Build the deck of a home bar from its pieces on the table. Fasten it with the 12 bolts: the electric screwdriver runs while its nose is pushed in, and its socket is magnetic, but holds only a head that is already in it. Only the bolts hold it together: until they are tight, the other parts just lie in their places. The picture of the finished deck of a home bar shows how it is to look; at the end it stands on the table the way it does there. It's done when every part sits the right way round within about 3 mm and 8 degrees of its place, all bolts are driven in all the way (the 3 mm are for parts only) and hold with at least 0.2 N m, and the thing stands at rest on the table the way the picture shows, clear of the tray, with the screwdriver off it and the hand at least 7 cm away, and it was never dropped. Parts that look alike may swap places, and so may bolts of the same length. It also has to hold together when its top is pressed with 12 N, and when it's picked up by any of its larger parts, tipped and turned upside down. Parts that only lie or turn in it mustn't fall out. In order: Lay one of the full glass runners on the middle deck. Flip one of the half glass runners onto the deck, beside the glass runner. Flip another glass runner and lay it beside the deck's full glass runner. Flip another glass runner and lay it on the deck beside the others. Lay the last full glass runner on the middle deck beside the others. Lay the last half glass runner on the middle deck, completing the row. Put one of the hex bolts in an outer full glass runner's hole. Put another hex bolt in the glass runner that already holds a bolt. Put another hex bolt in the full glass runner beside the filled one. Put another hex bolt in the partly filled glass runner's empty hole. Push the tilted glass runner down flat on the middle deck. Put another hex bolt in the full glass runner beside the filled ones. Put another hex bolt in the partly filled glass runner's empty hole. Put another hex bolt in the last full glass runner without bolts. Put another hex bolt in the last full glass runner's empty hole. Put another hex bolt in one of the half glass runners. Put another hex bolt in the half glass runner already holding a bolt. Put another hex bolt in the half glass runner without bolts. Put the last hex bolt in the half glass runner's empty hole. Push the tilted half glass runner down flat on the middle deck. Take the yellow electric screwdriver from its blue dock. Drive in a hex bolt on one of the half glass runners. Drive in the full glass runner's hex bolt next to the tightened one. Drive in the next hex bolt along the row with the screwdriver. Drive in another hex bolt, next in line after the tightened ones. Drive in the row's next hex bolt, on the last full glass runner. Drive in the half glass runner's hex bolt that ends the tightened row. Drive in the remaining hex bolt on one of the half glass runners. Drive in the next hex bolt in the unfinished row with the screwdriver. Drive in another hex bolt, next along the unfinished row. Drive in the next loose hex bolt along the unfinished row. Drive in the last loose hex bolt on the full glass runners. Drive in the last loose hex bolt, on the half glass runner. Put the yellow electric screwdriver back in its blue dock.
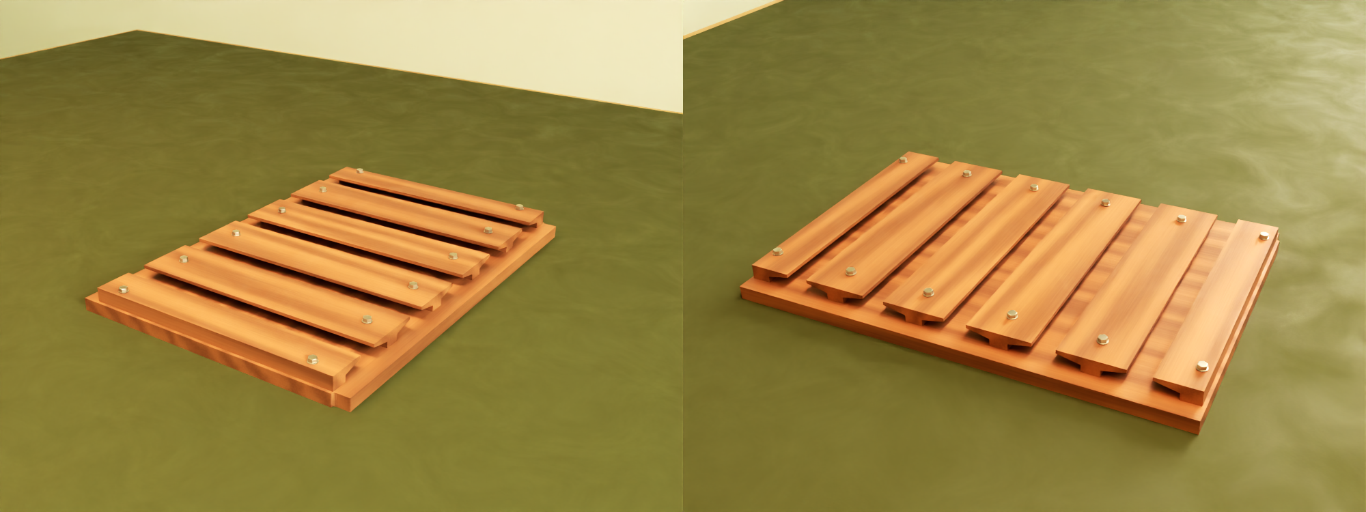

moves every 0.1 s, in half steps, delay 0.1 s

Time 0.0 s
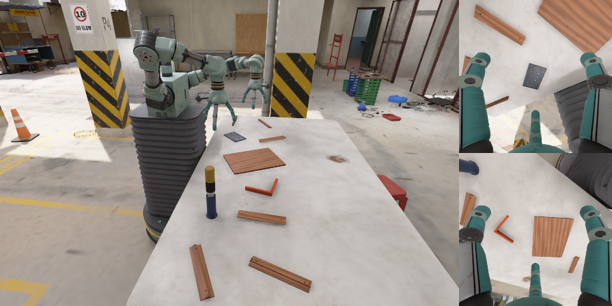C527 R488594514499600500514500599142t500418647i571541647m429541647e423514497 L540603618500600500486500401142t500582647i571459647m429459647e508553681

R498498502 L498498502
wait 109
R496496500
R494494496500502498500
R490492488500504498500
R487490479500508496500
R481488471502512496500
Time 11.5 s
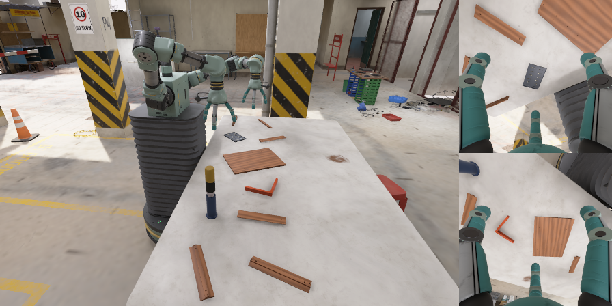C527 R488594513500600500515500599142t500418647i571541647m429541647e422514497 L540603619500600500486500401142t500582647i571459647m429459647e508553681

R475486463502514494500
R470486457504516494500
R464486451504518492500
R460490444506520492500e439532464
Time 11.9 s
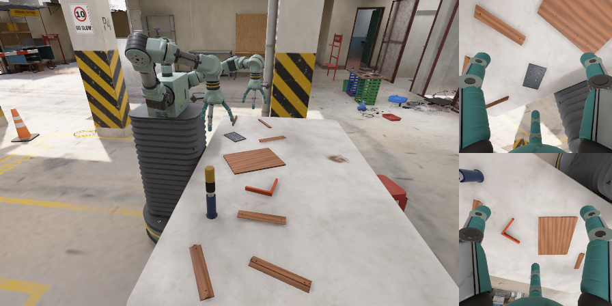C527 R484592508503600502522498597142t500418647i571541647m429541647e416515494 L540603618500600500486500401142t500582647i571459647m429459647e508553681

R456494442508522492500
R452498442510524492500
R450504442512524492500e430556457
R448512446514524493500
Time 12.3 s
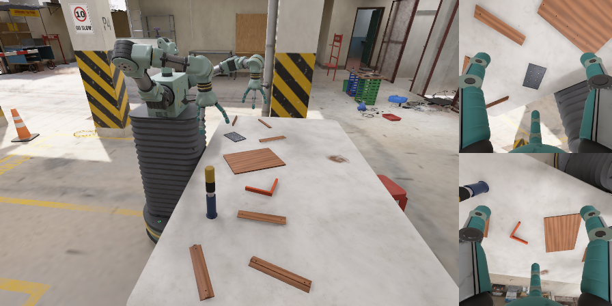C527 R478592499508600506533492594142t500418647i571541647m429541647e405521489 L540603618500600500486500401142t500582647i571459647m429459647e508553681

R450522452516522493500e432578453
R452530458520520493500e438586454
R457538466522518493500e444596452
R465546475524516495500e454604454
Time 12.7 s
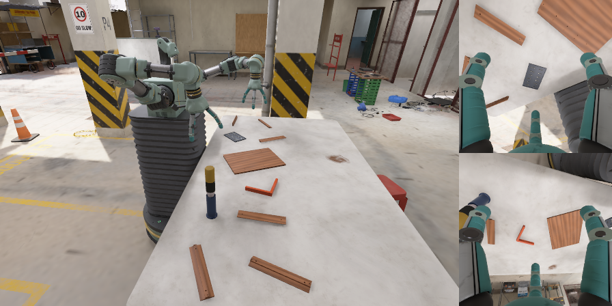C527 R471595491513598514544481588142t500418647i571541647m429541647e393531482 L540603618500600500486500401142t500582647i571459647m429459647e508553681

R472552487524512495500e468610455
R484558497524508497500e482614457
R494560510524504497500e498616460
R505560522524500499500e513618462
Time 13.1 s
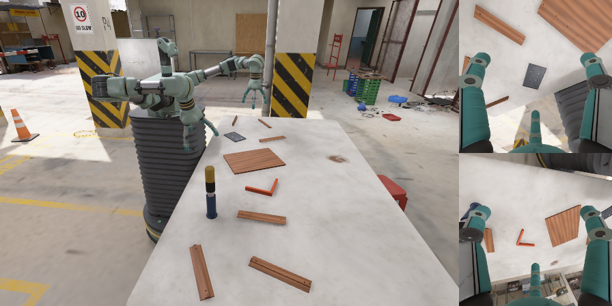C527 R467603489518595526548469582142t500418647i571541647m429541647e386548475 L540603618500600500486500401142t500582647i571459647m429459647e508553681

R517558533522496499500e531618465
R528554545520490501500e547614468
R540548554518486501500e565606472
R548540562514482501500
